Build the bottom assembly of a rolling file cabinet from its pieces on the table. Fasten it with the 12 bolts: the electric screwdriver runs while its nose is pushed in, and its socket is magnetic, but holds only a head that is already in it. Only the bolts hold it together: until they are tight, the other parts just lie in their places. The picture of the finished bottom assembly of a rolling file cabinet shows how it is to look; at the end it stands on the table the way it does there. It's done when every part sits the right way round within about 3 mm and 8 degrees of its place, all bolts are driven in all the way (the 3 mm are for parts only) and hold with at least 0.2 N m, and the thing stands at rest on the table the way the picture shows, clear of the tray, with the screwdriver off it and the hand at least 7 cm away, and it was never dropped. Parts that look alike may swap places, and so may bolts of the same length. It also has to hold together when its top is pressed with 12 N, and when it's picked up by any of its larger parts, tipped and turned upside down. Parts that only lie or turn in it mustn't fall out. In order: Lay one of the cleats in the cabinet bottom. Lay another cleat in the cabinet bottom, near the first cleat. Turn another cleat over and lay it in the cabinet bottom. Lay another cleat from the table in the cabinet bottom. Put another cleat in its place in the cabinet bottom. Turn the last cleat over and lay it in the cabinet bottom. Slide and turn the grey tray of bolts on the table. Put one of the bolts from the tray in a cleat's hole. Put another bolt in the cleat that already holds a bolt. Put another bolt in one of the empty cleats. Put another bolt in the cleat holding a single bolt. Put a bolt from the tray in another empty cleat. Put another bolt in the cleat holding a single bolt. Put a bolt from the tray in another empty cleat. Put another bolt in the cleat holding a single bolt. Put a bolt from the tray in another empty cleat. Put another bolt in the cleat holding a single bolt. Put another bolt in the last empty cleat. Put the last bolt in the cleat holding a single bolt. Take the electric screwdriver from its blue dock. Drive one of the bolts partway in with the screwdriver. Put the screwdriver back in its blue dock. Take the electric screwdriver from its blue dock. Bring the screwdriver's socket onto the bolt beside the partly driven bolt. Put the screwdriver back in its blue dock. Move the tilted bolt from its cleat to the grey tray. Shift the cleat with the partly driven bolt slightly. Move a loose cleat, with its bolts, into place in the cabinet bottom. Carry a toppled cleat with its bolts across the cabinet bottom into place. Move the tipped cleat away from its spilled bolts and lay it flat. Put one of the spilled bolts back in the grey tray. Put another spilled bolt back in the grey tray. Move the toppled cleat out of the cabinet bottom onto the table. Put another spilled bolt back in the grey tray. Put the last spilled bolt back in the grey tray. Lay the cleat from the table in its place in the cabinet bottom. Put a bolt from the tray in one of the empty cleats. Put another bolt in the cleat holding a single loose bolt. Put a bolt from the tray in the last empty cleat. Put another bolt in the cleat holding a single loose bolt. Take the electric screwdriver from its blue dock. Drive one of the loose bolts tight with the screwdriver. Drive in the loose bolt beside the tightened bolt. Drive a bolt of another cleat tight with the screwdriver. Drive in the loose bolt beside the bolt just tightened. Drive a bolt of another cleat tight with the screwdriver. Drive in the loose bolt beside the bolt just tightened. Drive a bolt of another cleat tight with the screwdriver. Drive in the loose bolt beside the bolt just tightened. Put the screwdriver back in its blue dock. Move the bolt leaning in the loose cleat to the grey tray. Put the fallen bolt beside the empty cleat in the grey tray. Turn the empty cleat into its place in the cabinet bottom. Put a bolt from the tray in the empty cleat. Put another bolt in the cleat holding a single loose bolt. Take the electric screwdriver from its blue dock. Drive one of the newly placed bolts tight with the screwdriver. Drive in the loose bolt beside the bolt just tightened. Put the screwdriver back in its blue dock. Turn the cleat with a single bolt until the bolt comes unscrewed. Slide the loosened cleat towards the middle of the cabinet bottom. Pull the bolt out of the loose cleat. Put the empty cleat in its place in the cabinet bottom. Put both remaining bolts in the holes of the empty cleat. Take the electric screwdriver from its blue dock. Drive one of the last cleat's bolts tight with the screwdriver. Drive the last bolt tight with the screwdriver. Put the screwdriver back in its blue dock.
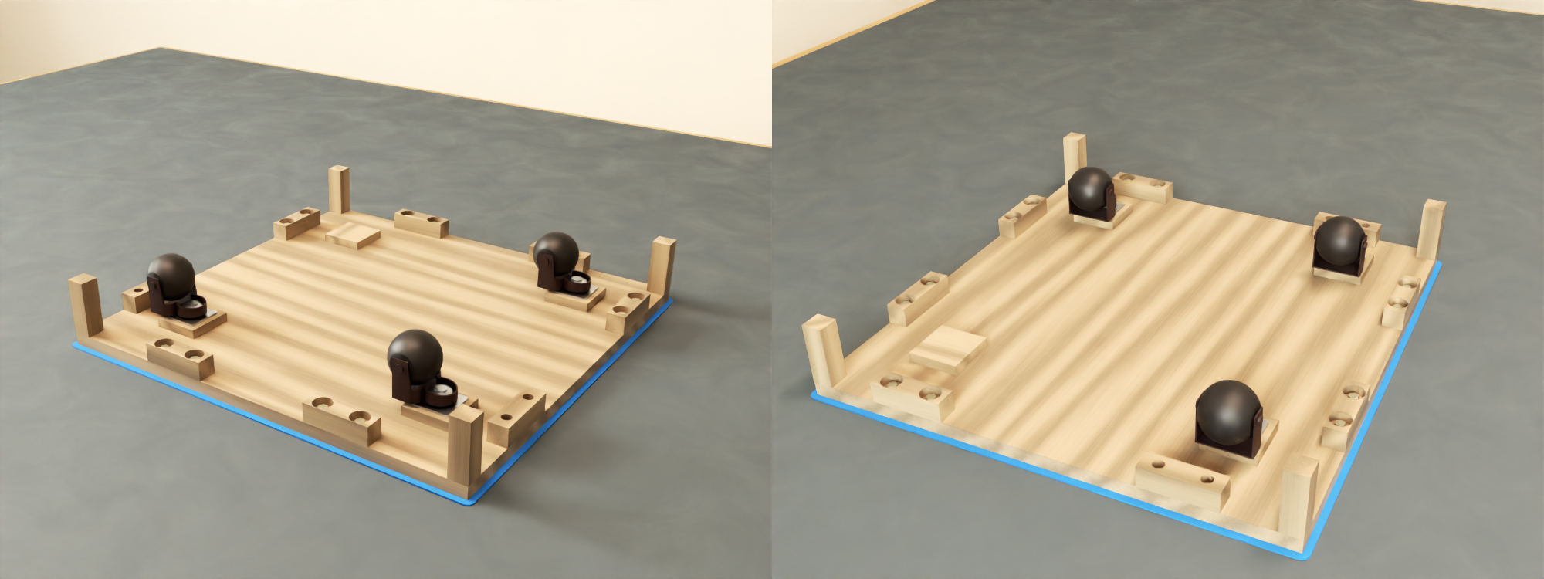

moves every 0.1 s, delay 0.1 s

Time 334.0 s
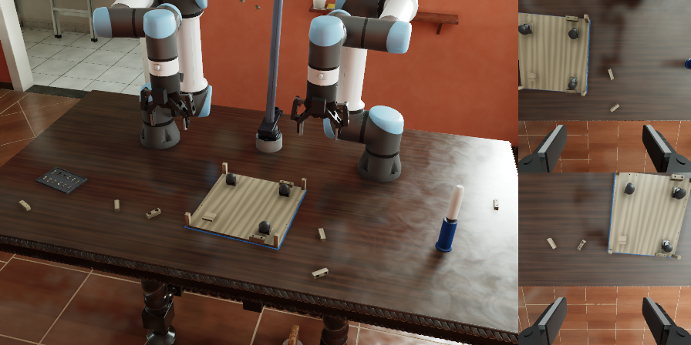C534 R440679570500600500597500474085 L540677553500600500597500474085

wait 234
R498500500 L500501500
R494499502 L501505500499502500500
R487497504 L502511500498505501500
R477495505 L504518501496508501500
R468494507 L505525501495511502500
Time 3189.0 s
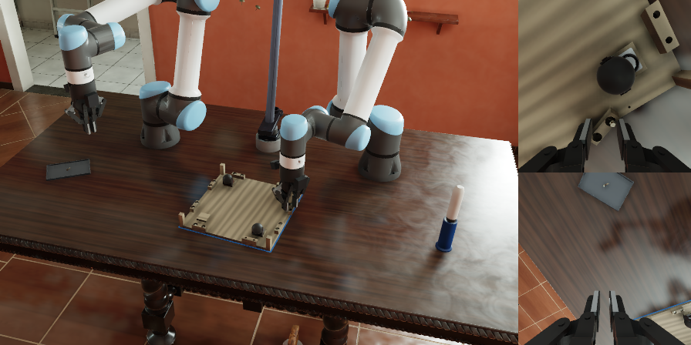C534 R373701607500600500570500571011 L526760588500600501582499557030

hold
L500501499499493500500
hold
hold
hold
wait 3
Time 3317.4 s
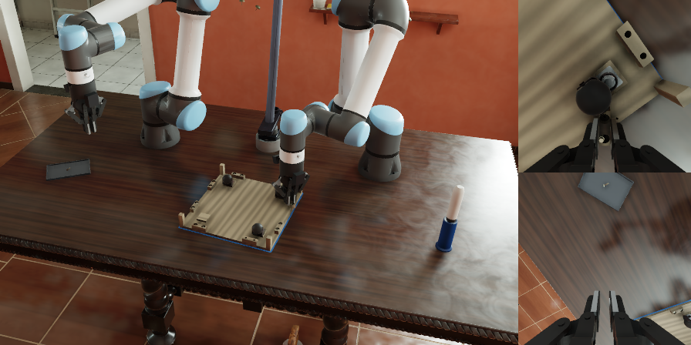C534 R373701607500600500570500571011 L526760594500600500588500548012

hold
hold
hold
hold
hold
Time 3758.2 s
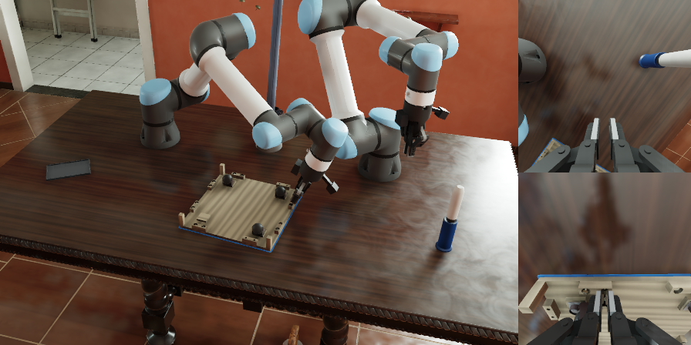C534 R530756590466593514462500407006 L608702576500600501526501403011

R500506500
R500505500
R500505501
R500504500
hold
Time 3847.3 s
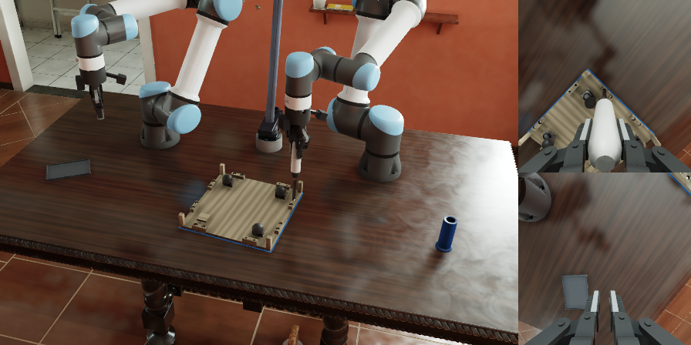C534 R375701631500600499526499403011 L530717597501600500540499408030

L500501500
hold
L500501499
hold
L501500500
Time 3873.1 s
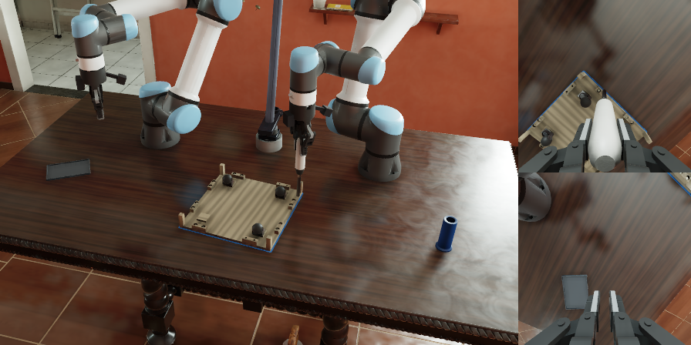C534 R375701631500600499526499403011 L536710592501600500540500408030

L543483482
L546481481
L548480480
L547481479
L545482479
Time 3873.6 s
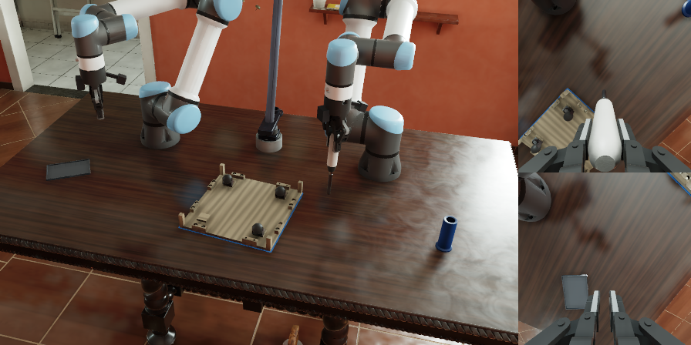C534 R375701631500600499526499403011 L558701583500600500540500408030

L546484479
L546487479
L548489479
L549490479
L550490479
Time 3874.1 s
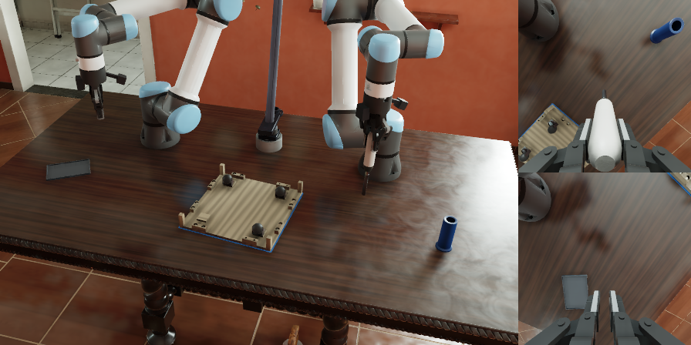C534 R375701631500600499526499403011 L585693570500600500540500408030

L549491479
L550493479
L550496478
L549499478
L549501478
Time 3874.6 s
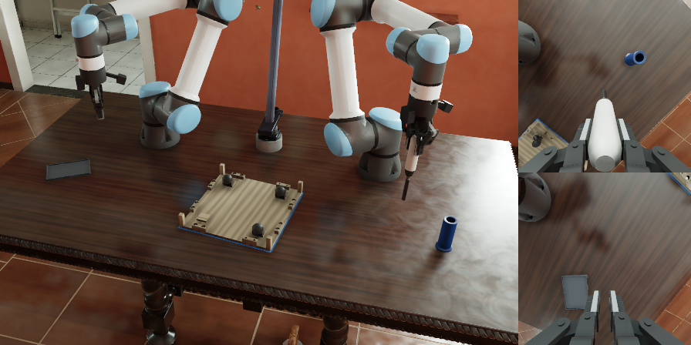C534 R375701631500600499526499403011 L612691559500600500540500408030

L550501478
L548500479
L541500482
L533500485
L522500490
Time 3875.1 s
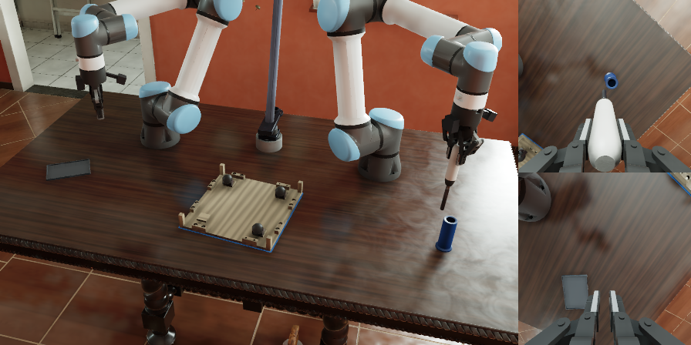C534 R375701631500600499526499403011 L635691549501600501540500408030

L513500494
hold
L501499499
hold
hold
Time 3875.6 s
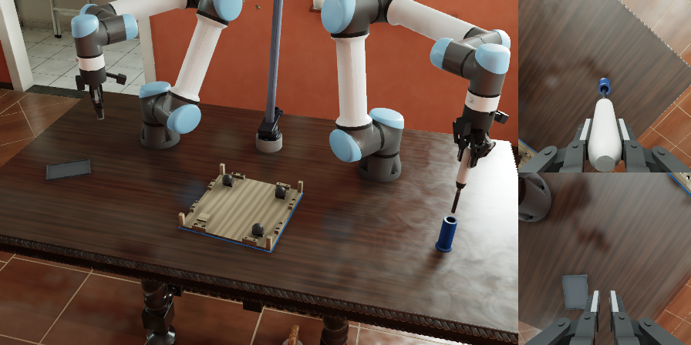C534 R375701631500600499526499403011 L638691547501600500540500408030

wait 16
L500501500
L500503500
L499506499
L498509499
L499513499
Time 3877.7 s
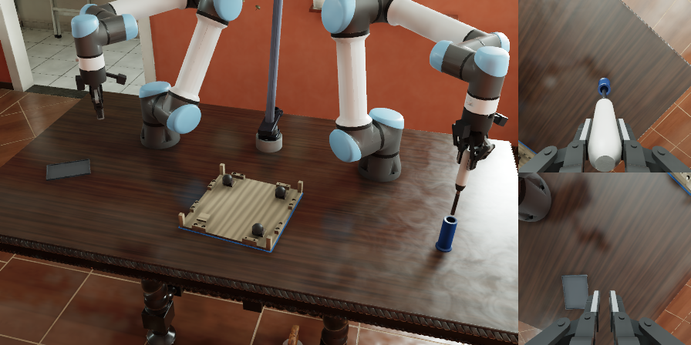C534 R375701631500600499526499403011 L638694547501600500540500408030

L500514499
L500516499
L500518500
L500522501
L499527501
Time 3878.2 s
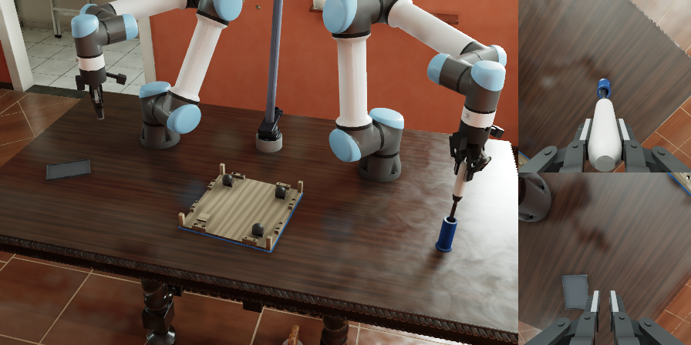C534 R375701631500600499526499403011 L638704547501600501540500408030

L499530500
L499531499
L499527499
L500520500
L501512500
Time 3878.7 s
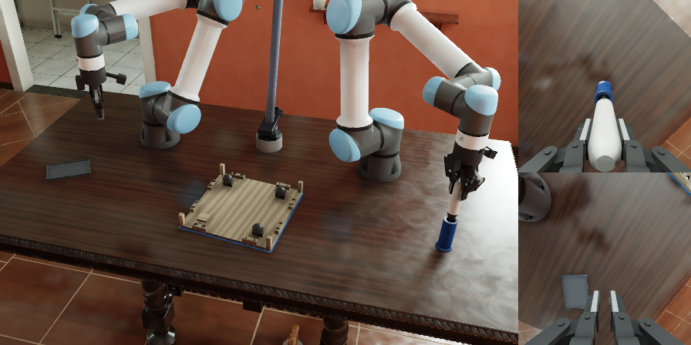C534 R375701631500600499526499403011 L637719546501600500540500408030

L501508500
L500505500
L500503500
L500502500
hold
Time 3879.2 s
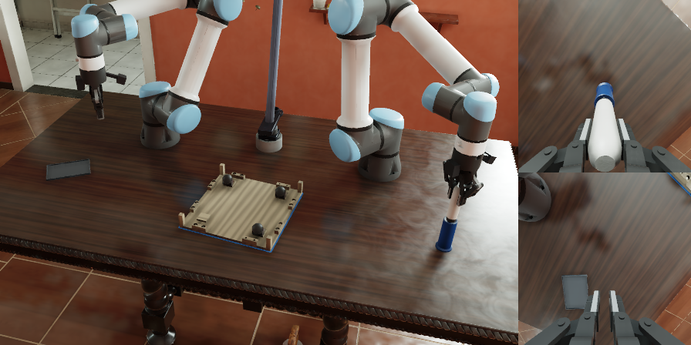C534 R375701631500600499526499403011 L638722547501600501540501408030

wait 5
L500502499499500500532
hold
hold
hold
L500498500500500500460
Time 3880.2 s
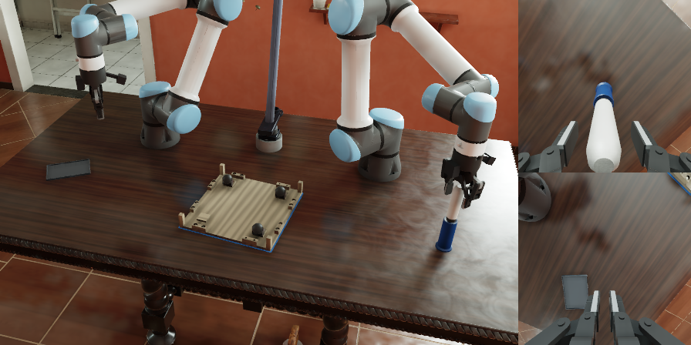C534 R375701631500600499526499403011 L638723546501600500540500408062

L500494500500500500460
L500489500500500500507
L500481500
L501474500
L500467501
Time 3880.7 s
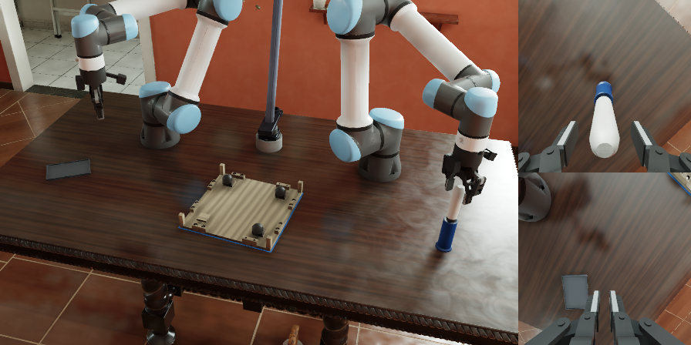C534 R375701631500600499526499403011 L638718546501600500540500408062

L500465502
L500468501
L500475500
L500483499
L500490499
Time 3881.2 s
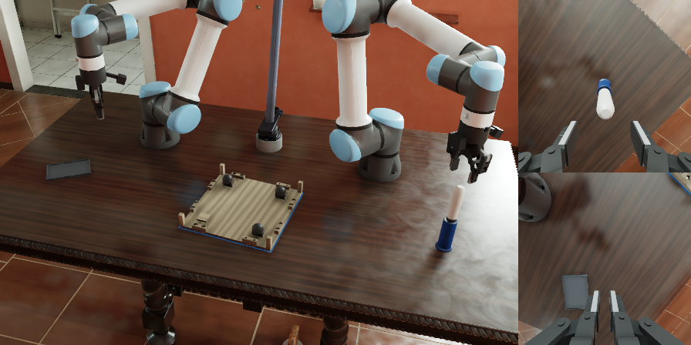C534 R375701631500600499526499403011 L638700547501600500540500408062

hold
hold
hold
hold
hold
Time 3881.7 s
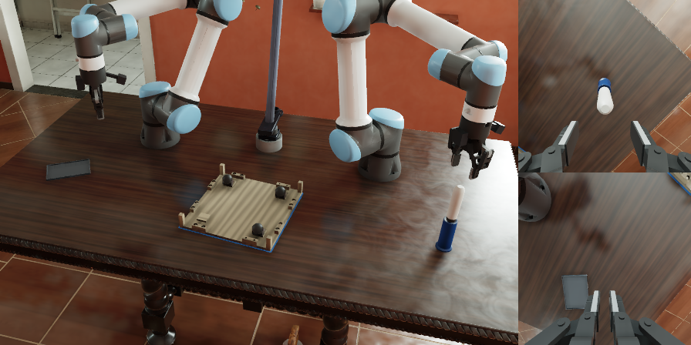C534 R375701631500600499526499403011 L638699547501600500540500408062

hold
hold
hold
hold
hold
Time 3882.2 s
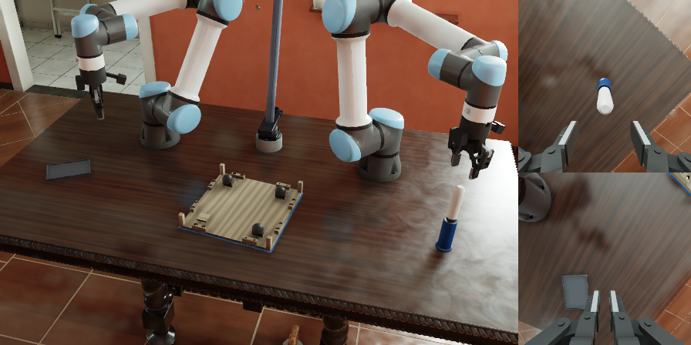C534 R375701631500600499526499403011 L638699547501600500540500408062

done
